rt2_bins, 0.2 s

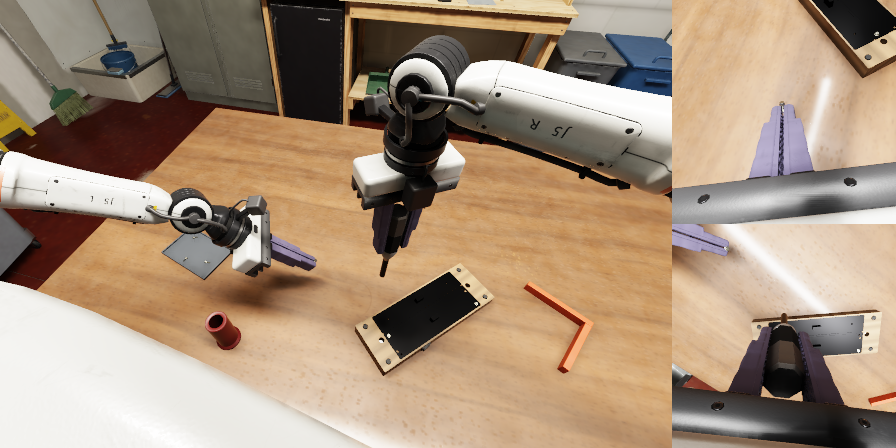R 441 59 226, 1 0 -100, 64 -76 0, 30. L 434 217 76, 35 -57 -75, -85 -53 1, 2. Base. Head 23 50. Camera 141 30 613, 59 25 -77, 39 -92 0

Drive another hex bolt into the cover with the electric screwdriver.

0 128 128 128 128 128 128 215 130 109 127 112 119 110 254 128 128 128 128 128
